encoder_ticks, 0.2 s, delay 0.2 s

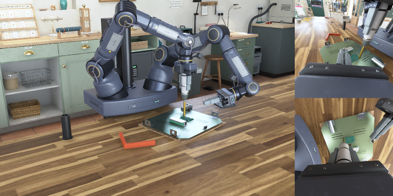R joints -30 48 30 95 -37 65 -18, 342 116 174, 0 0 -100, 100 9 0, 35. L joints 10 60 -17 76 47 100 31, 458 151 119, -37 -90 -23, -92 38 0, 2. Torso joints 481. Base. Camera 1546 -836 614, -81 50 -31, 53 85 -2
1706,2593,2389,3124,1629,2792,1843,35,2165,2729,1858,2912,2578,3186,2406,2,481,0,0,2048

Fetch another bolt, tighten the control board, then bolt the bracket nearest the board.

1705,2577,2396,3117,1638,2810,1837,0,2165,2729,1858,2913,2578,3186,2406,0,481,0,0,2048
